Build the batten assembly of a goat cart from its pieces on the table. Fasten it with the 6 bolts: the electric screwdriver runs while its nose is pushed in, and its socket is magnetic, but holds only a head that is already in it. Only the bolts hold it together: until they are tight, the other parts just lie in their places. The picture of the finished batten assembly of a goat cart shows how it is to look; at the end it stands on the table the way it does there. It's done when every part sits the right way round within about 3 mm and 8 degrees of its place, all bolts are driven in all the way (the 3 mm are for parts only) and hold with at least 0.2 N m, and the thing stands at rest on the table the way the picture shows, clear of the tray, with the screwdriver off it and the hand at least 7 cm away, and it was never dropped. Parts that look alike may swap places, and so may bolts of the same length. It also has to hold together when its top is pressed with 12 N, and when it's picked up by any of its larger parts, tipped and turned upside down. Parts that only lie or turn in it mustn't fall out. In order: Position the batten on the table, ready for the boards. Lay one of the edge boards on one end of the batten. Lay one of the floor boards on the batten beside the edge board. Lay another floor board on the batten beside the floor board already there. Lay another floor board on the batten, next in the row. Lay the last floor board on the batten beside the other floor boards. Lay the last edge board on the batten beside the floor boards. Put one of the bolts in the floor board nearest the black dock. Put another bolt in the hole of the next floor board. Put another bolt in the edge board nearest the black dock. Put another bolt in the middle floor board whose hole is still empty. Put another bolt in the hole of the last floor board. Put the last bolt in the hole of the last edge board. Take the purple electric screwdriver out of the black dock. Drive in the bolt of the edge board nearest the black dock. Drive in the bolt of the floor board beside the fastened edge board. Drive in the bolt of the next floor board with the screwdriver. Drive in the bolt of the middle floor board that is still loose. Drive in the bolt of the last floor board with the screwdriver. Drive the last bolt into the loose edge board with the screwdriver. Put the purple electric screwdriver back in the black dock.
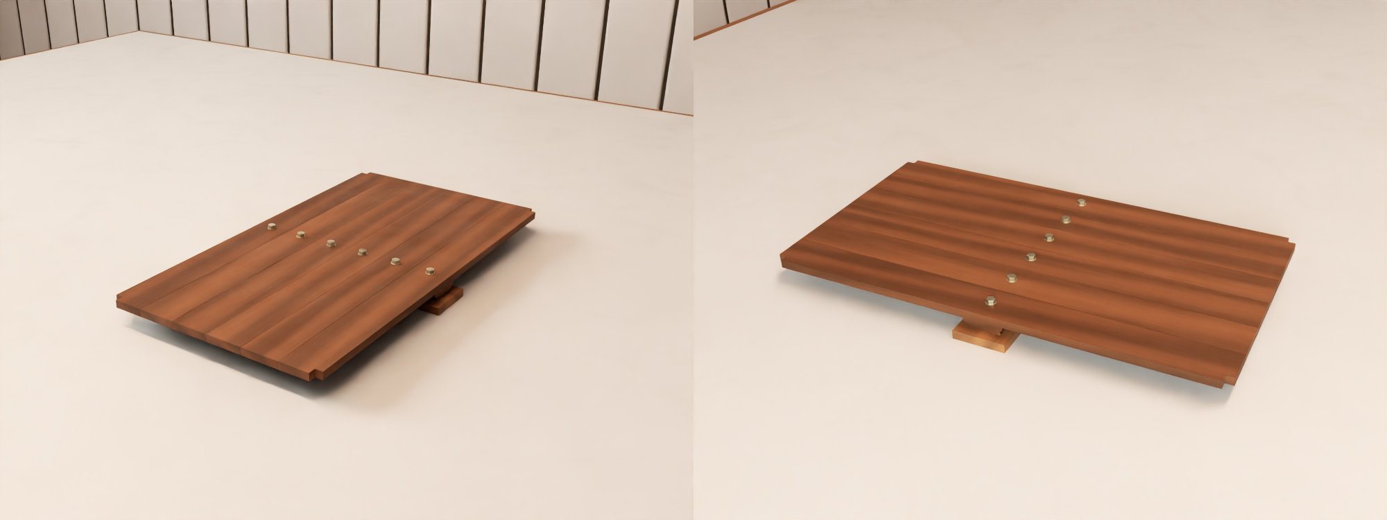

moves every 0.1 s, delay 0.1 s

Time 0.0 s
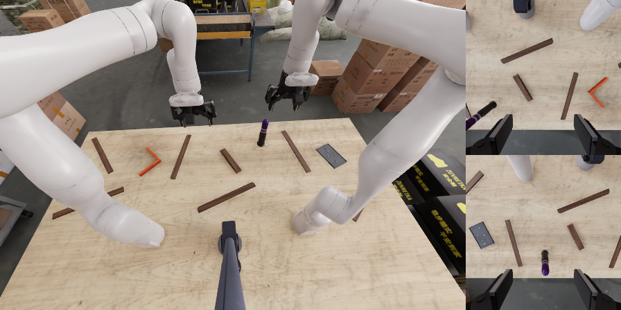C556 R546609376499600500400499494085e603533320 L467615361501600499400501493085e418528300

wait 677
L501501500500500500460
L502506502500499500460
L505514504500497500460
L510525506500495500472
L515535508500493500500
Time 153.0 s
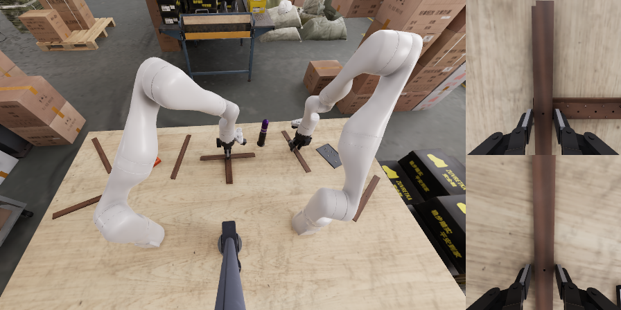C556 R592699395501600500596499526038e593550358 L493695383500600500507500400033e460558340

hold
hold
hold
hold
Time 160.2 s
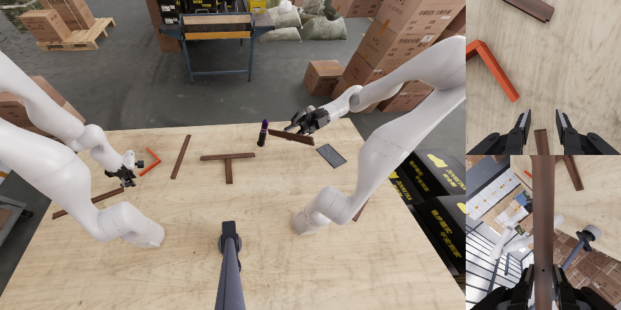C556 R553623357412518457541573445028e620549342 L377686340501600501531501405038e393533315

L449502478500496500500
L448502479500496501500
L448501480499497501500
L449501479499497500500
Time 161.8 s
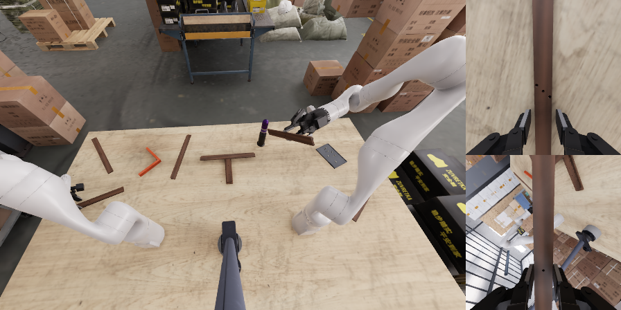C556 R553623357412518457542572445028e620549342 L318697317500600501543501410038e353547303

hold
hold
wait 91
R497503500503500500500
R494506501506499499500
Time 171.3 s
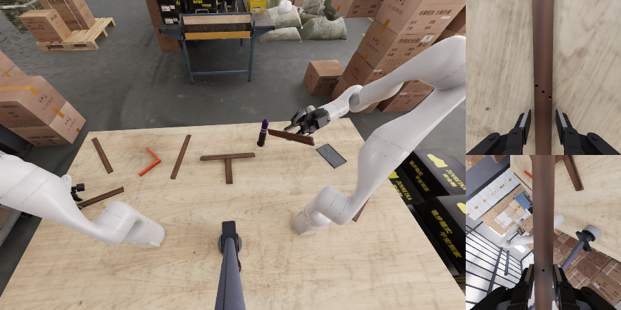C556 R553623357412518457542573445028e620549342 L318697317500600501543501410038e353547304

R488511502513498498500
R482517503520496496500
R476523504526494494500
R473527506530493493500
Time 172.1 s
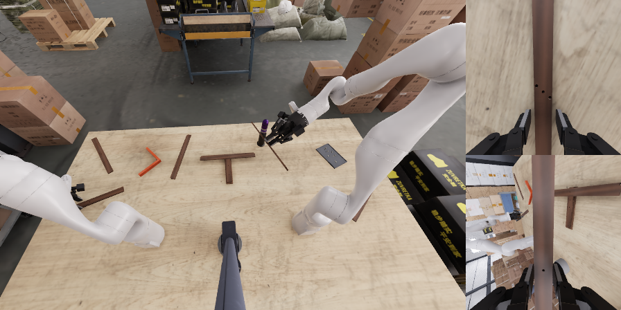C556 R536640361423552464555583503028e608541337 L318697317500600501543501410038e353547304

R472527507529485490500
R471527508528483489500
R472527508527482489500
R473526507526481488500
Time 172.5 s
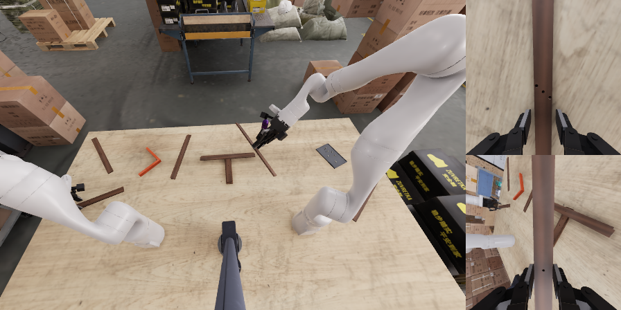C556 R525652364439575474560565547028e597537334 L318697317500600501543501410038e353547304

R473526507525480487500
R472526507524478486500
R473526507521478486500
R474525507519479486500
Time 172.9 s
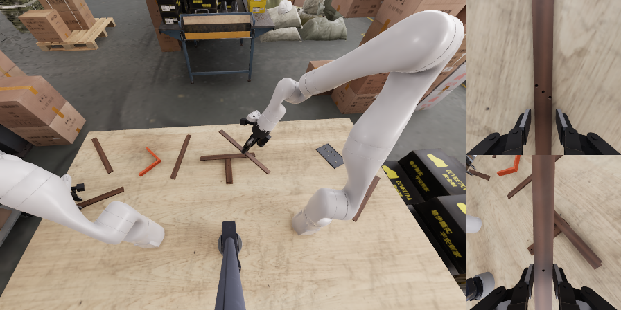C556 R514663367459590487549533581028e583536336 L318697317500600501543501410038e353547304

R475523506517480486500
R476522506516480486500
R477523506514480485500
R477524507513480485500
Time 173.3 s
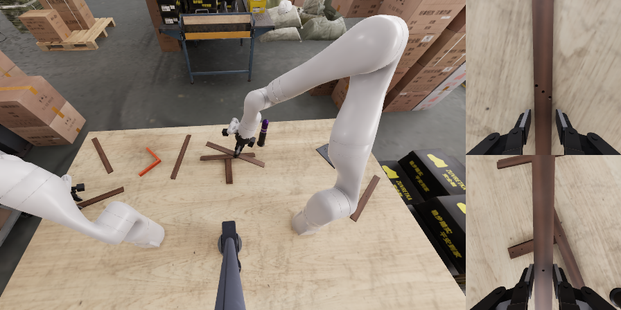C556 R503673370479598500525505597028e563538339 L318697317500600501543501410038e353547304

R480526506511482485500
R485527505509486488500
R490527504506491492500
R495524503503496496500
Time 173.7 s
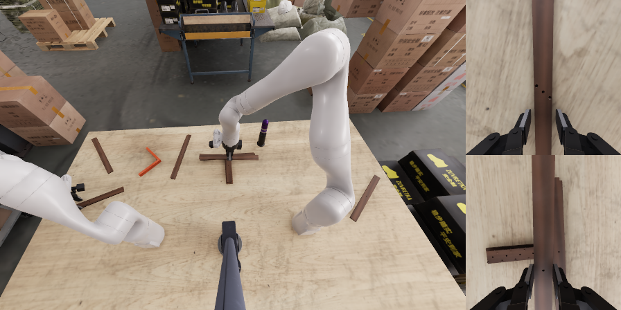C556 R495683373497599511499489599028e542544340 L318697317500600501543501410038e353547304

R499520502
R500514502
R501509501
hold
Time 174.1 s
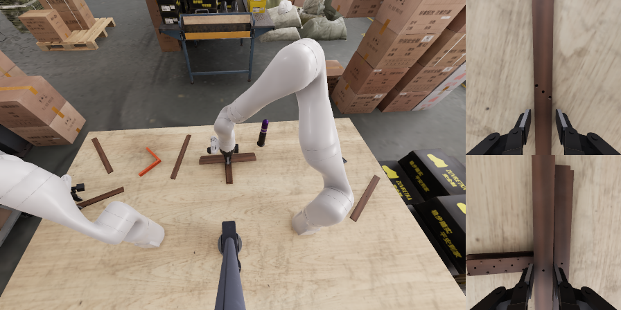C556 R494692374500599514495486599028e534549342 L318697317500600501543501410038e353547304

hold
hold
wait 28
R500501501
R500502502
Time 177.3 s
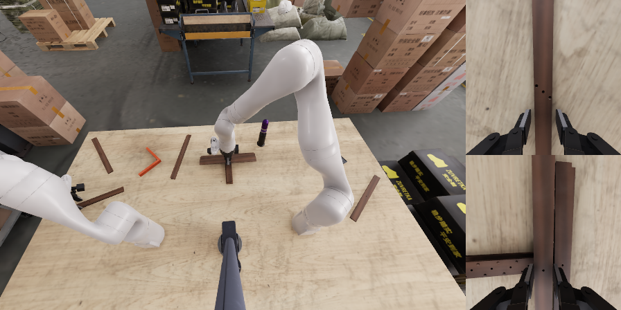C556 R494693374500599514495486599028e534549342 L318697317500600501543501410038e353547304

R500503503500499500500
R500503503
R500503502
R500502501
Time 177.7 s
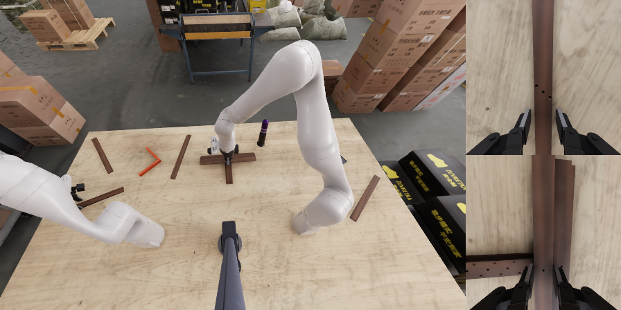C556 R494694375500599514494486599028e533550343 L318697317500600501543501410038e353547304

R500502501
R500502500
R500502500
hold
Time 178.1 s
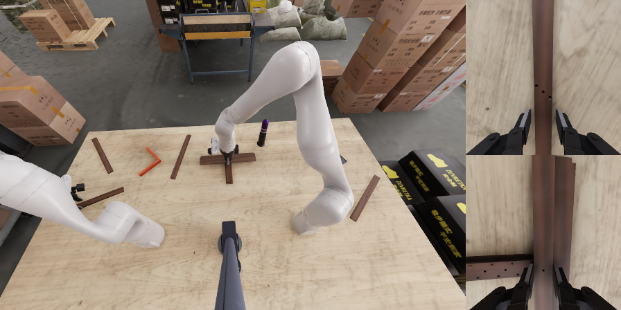C556 R494695375500599514494486599028e533551344 L318697317500600501543501410038e353547304

hold
hold
hold
R500500500
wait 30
R500500500501500500515
R500500500501500500505
hold
hold
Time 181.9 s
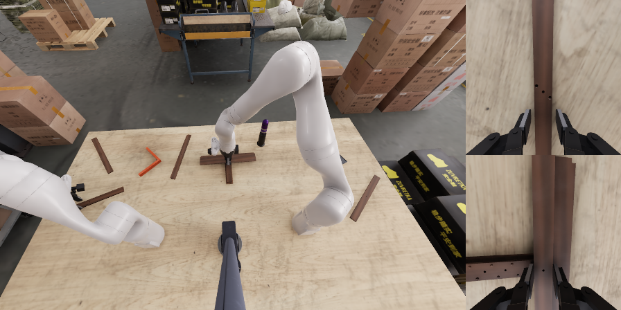C556 R494695375500599515494485599029e532551343 L318697317500600501543501410038e353547304

hold
R500498500
R500497500
hold
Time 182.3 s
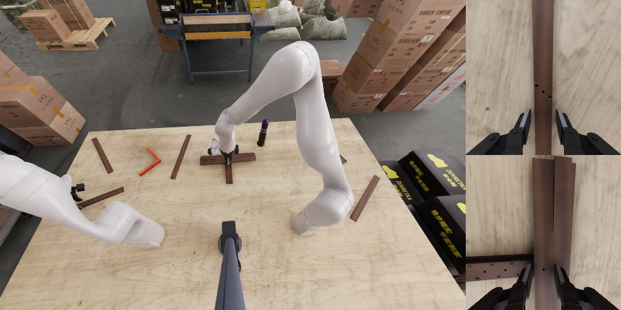C556 R494695375500599514494486599033e532551343 L318697317500600501543501410038e353547304

R500499500
hold
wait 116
L501501501
L501504501499500499500
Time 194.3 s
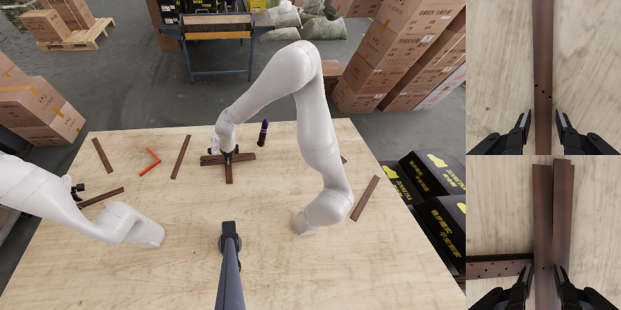C556 R494694375500599515494485599033e533550343 L318697317500600501543501410038e353547304

L502506501
L501507500
L500505500
hold
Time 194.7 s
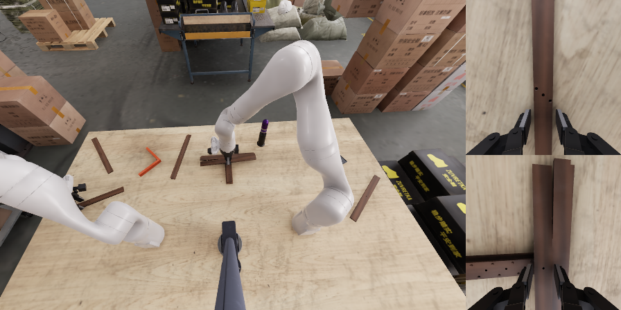C556 R494694375500599515494485599033e533550343 L318699317501600500543500410038e351549305

L500500500500499500480
hold
L500500500500500500500
hold
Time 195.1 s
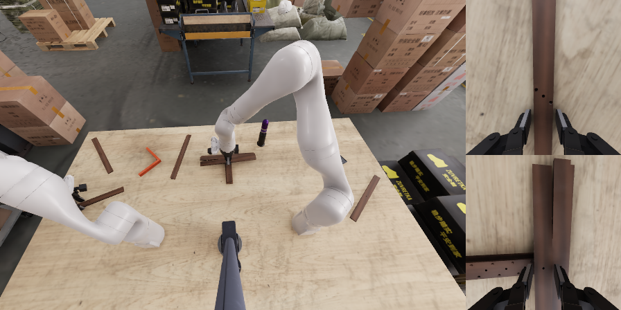C556 R494694375500599515494485599033e533550343 L318700317501600500544500410030e351549305

hold
hold
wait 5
Le494500482
hold
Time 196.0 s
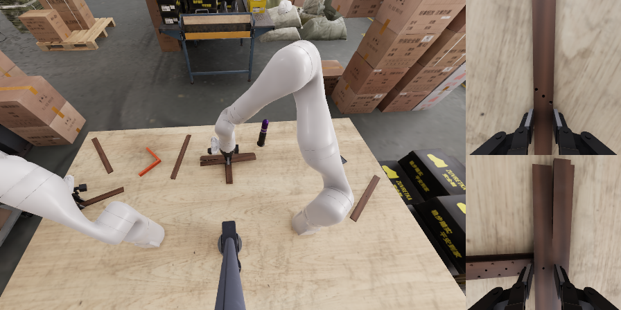C556 R494694375500599515494485599033e533550343 L318700317501600500544500410027e351549305

hold
hold
L500500500
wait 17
R500496500 L500497500
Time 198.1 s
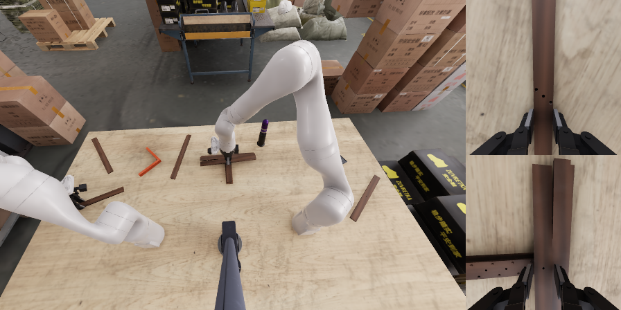C556 R494694375500599515494485599033e533550343 L318700317501600500544500410027e349549301

R500492500 L500493500
R500483500499500502500 L500486500
R502476500499500504505 L502479501
R505468501499500509500 L508472503500501498500
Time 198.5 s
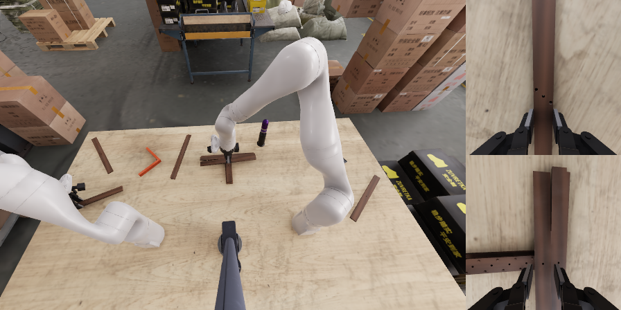C556 R494688375497599514494486599034e538546341 L319694317501600500544500410027e353546299

R506465500498499513500 L515470505501501495500
R508469501497499515500 L520474507501501494500
R507476499496499516500 L523481508501501494500
R508481499496499516500 L525485508500502493500
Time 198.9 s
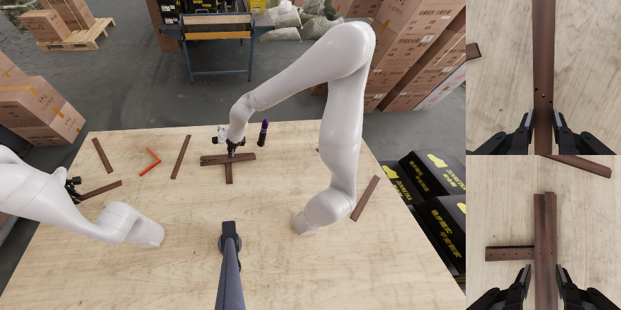C556 R496676375480597512496487599038e554540340 L325685320507600501542498409027e360541296

R507481500497498516500 L526486508500502493500
R507482500497499516500 L526487509501501493500
R507483500497499516500 L526487509501501493500
R507483500497499516500 L526487509501502492500
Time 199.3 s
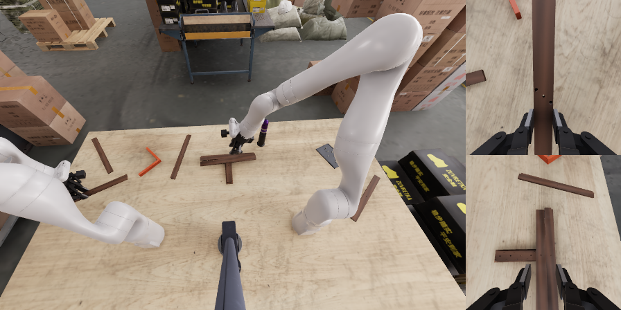C556 R499669375460591508497490599038e576538342 L336679323516599502540495409027e364539295

R507481500497499517500 L528488509501502492500
R507481500496498518500 L530488510501502492500
R508480500496498519500 L532488510501502491500
R509476500496498522500 L538485512501502489500
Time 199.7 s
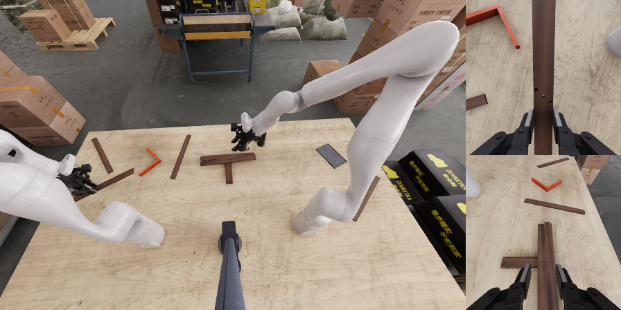C556 R502661374440580504497492600038e601544346 L348674327527596502537492407027e368537294

R510470500496498526500 L545482514502503488500
R513467501495499528500 L549481516503503487500
R514466501495498529500 L550482517503503487500
R514465500496498530500 L550482517503503486500
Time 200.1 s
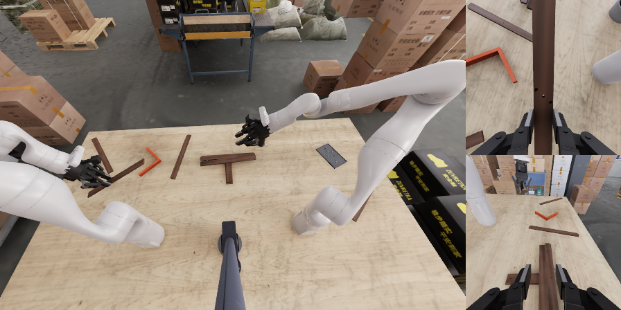C556 R507649374416554500497496600038e636567351 L366666333542591503532489406027e371535294

R514464500496498530500 L550482517502502486500
R511466499496498527500 L550483517503502486500
R506470500496499525500 L550483517503503486500
R496477499497499520500 L550484517503502486500
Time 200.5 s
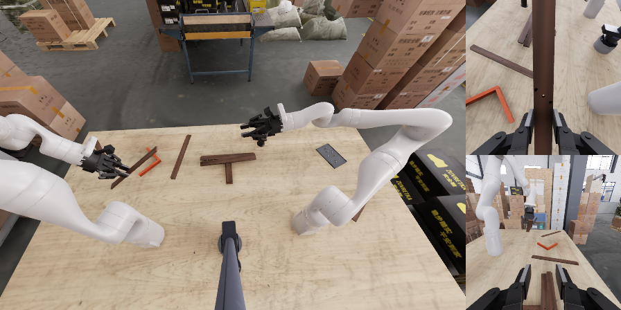C556 R511635374402519496496499600038e661605349 L388659340559581504525486404027e373535295

R486484499498499514500 L551485517504502486500
R478490497499499508500 L551485517504502486500
R475496497499500504500 L550484517504502486500
R478499498 L551485517504502486500
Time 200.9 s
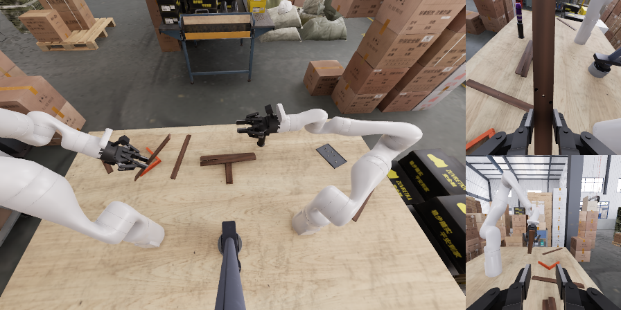C556 R504629373400501495495501600038e659628358 L411651347575566505518486403027e371536298

R485499499 L551486517504501486500
R493499500 L551487517504501486500e489509518
L551487518504501486500
L551488517504501486500
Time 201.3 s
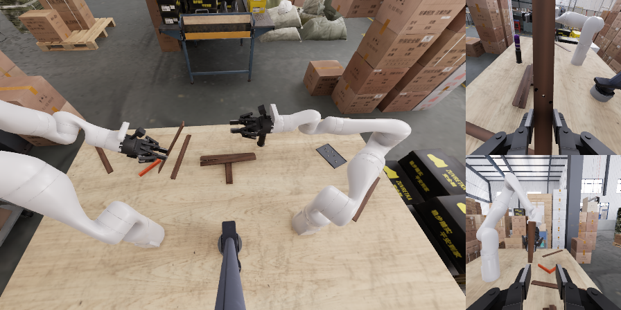C556 R499628373400500495495501600038e656629361 L430646353585553505513488402027e368538303

L551488517505500486500
R500500500 L551488517505500486500
L551489518504500486500
L551490517504500486500
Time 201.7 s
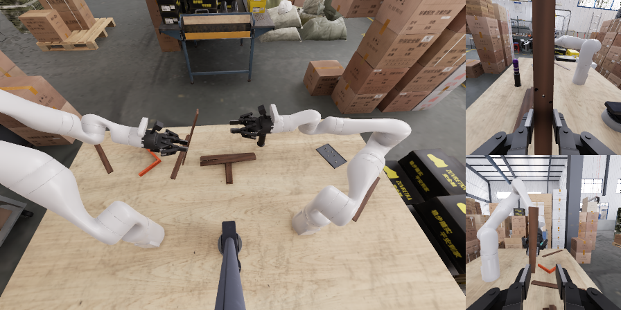C556 R499628373400501495495501600038e656629361 L455640361594532506509492401027e360548319

L551491517505500486500
L551492517505500486500
L551494517504499486500
L547496515504499488500
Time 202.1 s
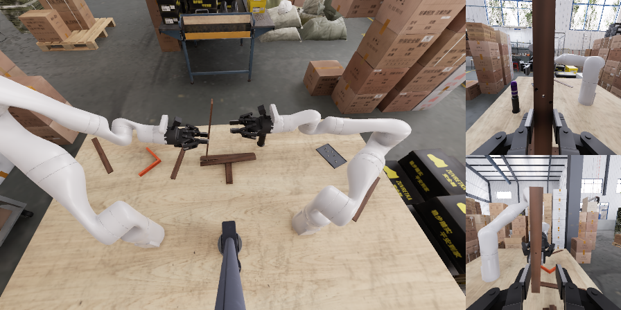C556 R499628373400501495495501600038e656629361 L474637367599515506506496400027e355559333

L541498513503499490500
L530499511502499492500
L520500508502499494500
L510501505
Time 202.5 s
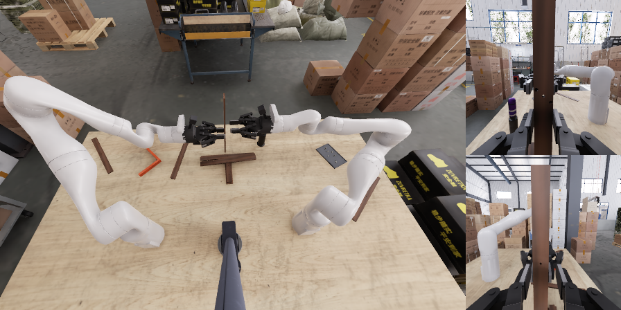C556 R499628373400501495495501600038e656629361 L490635372600500506506499400027e356579354

hold
hold
hold
hold
L500500500
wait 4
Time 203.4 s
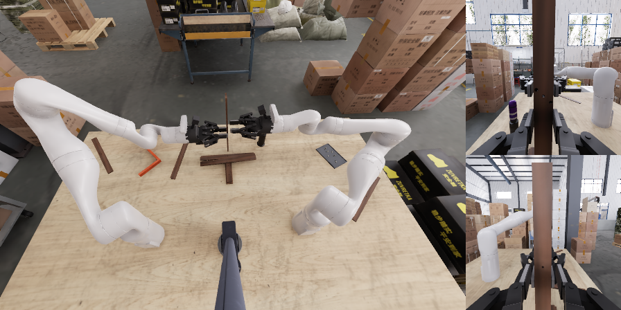C556 R499628373400500495495501600038e656629361 L491636372600499507507500400027e356580355

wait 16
R497501499500499500500
R494502499501498501500
R492502499
R494501499
R496500499
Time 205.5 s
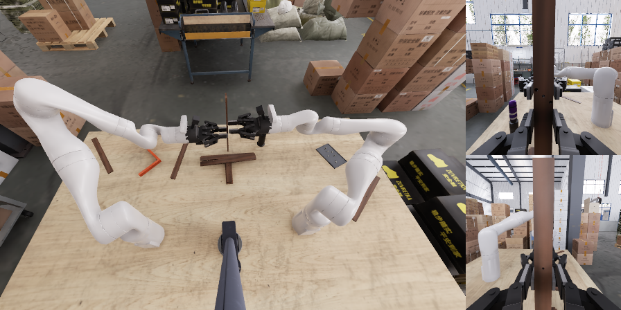C556 R497629373400500493493500600038e654631363 L491636372600499507507500400027e356580355

R498500499500500500480
hold
R500500500
hold
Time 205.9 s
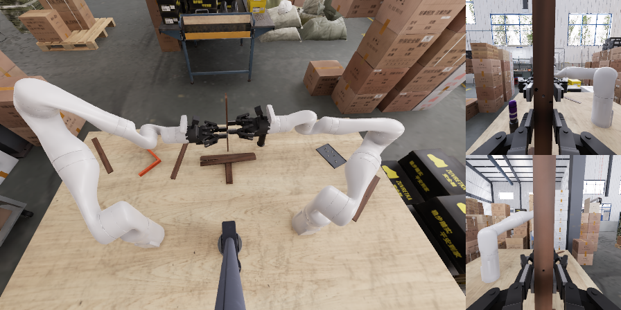C556 R496629372400500493493500600038e653631365 L491636373600499507507500400027e356580355

hold
hold
hold
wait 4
Re500505500
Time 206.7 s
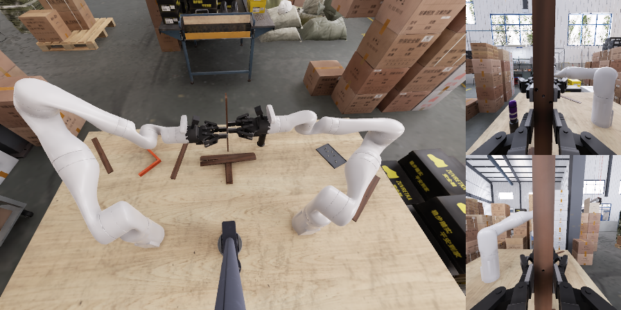C556 R496629373400500493493500600027e654631364 L491636372600499507507500400027e356580355

hold
hold
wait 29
L500500500500500500515
L500500500500500500513
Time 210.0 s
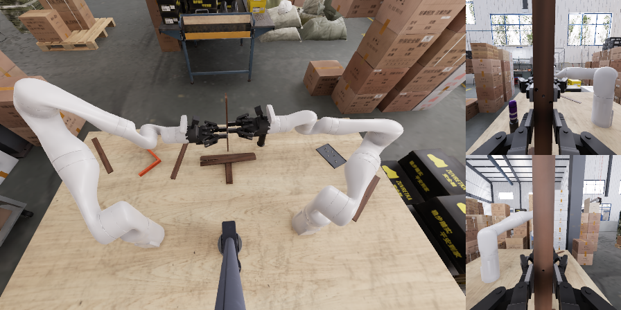C556 R496629372400500493493500600027e654632364 L491636372600499507507500400027e356580355

hold
hold
R501500500 L499500500
R502500500 L495500500
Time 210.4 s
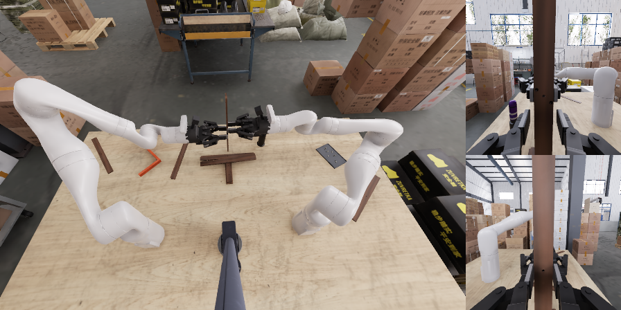C556 R496629372400500493493500600027e654632364 L491636372600499507507500400040e356580355

R504501500500501498500 L488500499
R504502500500501494500 L477500498
R504505499501501489500 L467500497499500500500
R502509498502501484500 L456502498498500501500
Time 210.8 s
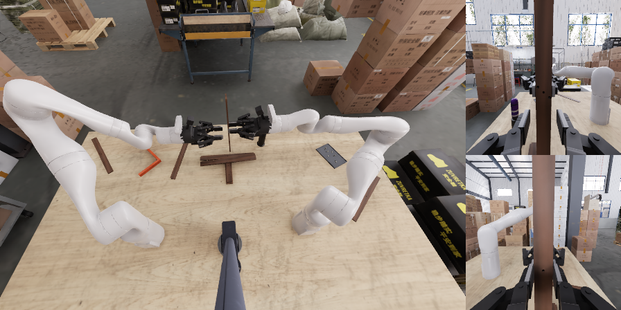C556 R498630372400505494494500600027e655627363 L484636372600500507507500400040e353579352

R500513498503501479500 L451504497496501502503e487480468
R497516497504501476500 L448507499492500505500
R496519496504501476500 L449510500488500507500e506468472
R496523496504502475500 L449514503483499510496e522461479
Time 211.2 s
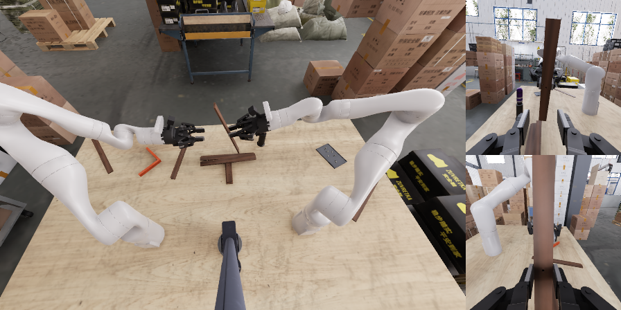C556 R498635371406535496495498600027e649593359 L464638371600505508508492401043e347571339

R496524497504502475500 L449517505480498512500e535460488
R496524496504502475500 L452517505479497513500
R497525497503502476500 L454516505480497513500
R498525497503502478500 L456516504480496512500
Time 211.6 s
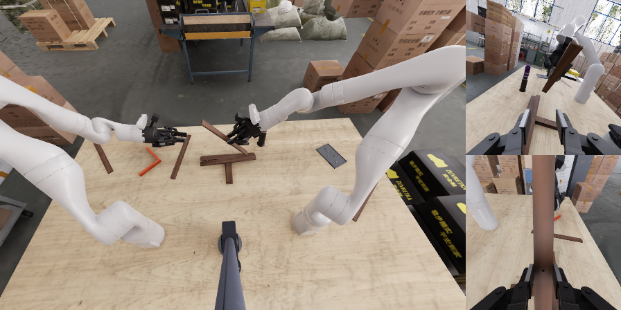C556 R496646370424565501496495600027e625558350 L443644373597524508516467407038e357556331

R499525498504502479500 L456516504481495512500
R499526496504501479500e433469479 L457516504483494512500
R498524498504502480500e438479484 L460514504484494511500
R499524497504502481500 L464513504485493511500
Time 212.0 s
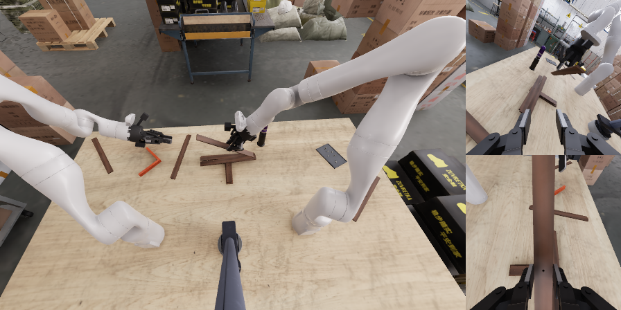C556 R496657369446584505496492600027e597540341 L425651375591541508530448420038e362551328

R498523498504502483500e446491491 L466512504486493510500
R499524497503501483500 L466511503488493510500
R499525497503501484500 L466512503488493509500
R499526496503501484500 L468512504488493509500
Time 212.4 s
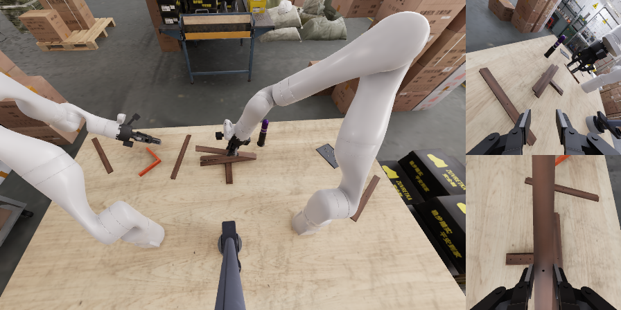C556 R495666368468594509496489599027e575537339 L410656376583555508546439435038e364549327

R499528497504501484500 L465513504487492510500
R499534498504501483500 L456516504485489513500
R499538498503501484500 L448518504483486515500e509500509
R499537498503501488500 L446520504483484515500
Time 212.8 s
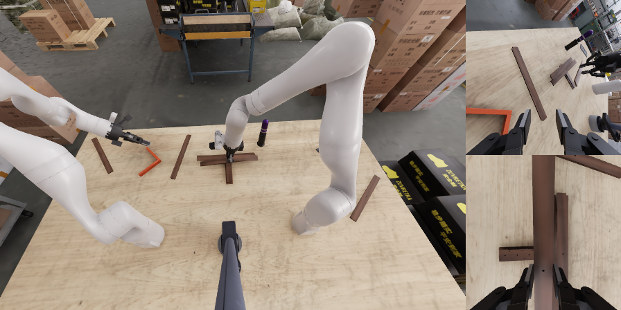C556 R494679367490599513495486599027e554540339 L393662378572569506564437456038e366549329

R500532499502501493500 L445520504484483515500
R501526499501500497500 L445521504485482516500
R501519499 L445519505486481516500
R501512499 L445518505487481516500
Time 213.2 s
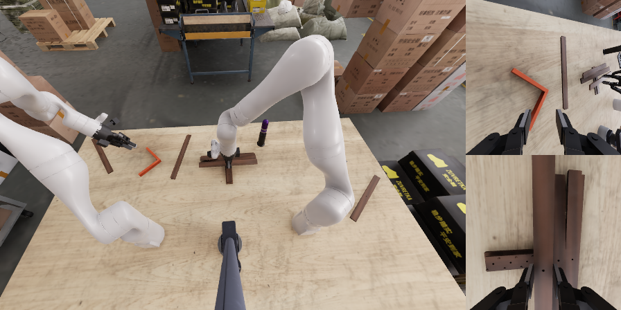C556 R494690367499599516494484599027e539547342 L370670380554584505584446488038e368551334

R500507499 L444518505488480517500
L446519505490479517500
R500501499 L445519505491479517500e508510519
L444519504492479516500
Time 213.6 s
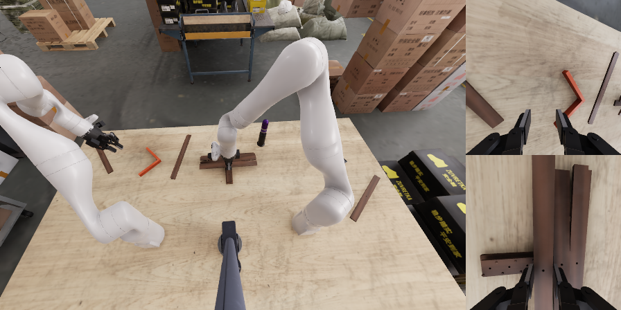C556 R494693367499599516494484599027e537548343 L347677382533594504592467522038e370554339

L446519505494478516500
L447519505495478517500
L453520505496481515500
L462522504498484512500
